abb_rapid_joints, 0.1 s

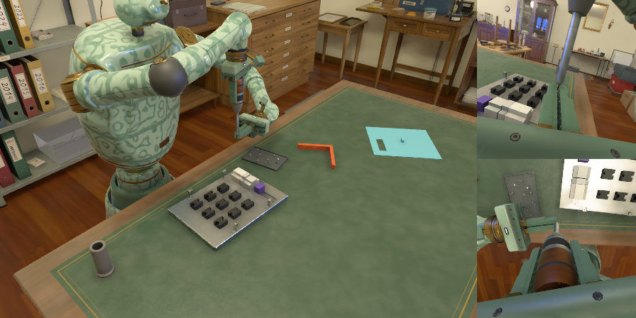R joints 120 4 -83 90 -115 122 46, 439 48 281, 0 0 -100, 0 -100 0, 38. L joints 58 50 -73 102 -29 54 -124, 440 55 136, -9 -99 6, -100 9 0, 2. Torso joints 229. Base. Camera 930 -903 775, -38 73 -57, 89 45 -1
T_ROB_R: MoveAbsJ [119.5,4.1,-82.7,89.6,-115.1,121.7,45.8], vmax, fine, tool0;
T_ROB_R: g_MoveTo 37.7;
T_ROB_L: MoveAbsJ [58.1,50.1,-72.8,102.4,-28.8,53.9,-124.2], vmax, fine, tool0;
T_ROB_L: g_MoveTo 1.7;
Set_torso [228.9];
Set_base [0.0,0.0,0.0];

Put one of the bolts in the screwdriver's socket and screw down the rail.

T_ROB_R: MoveAbsJ [119.6,4.1,-82.7,89.6,-115.0,121.7,45.9], vmax, fine, tool0;
T_ROB_R: g_MoveTo 27.7;
T_ROB_L: MoveAbsJ [61.3,51.4,-74.9,104.4,-31.0,50.9,-119.2], vmax, fine, tool0;
T_ROB_L: g_MoveTo 0.0;
